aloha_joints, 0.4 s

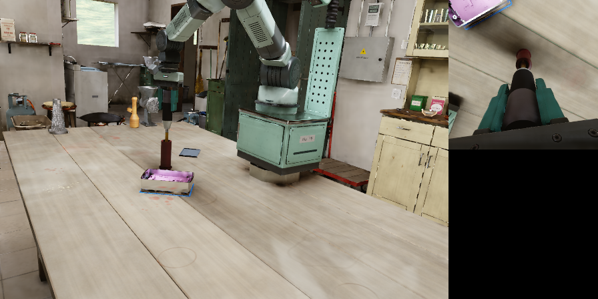R joints -22 48 -72 122 58 57 58, 338 -235 231, 0 0 -100, 62 -78 0, 36. Camera 884 850 420, -58 -77 -27, -81 58 8
[-0.382, 0.846, -1.260, 2.126, 1.016, 0.995, 1.015, 0.39]

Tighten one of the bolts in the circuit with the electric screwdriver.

[-0.525, 0.772, -1.368, 2.032, 0.868, 1.121, 1.151, 0.00]
